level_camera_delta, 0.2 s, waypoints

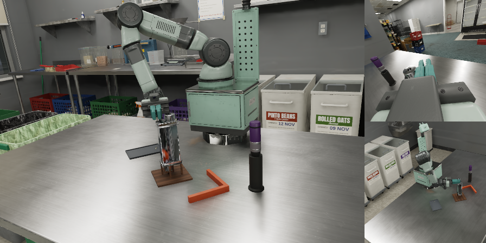R -107 256 932, 12 4 -99, -99 1 -12, 6. Camera 480, -3 29 96, 100 9 0

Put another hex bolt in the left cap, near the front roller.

R500502499500500500494
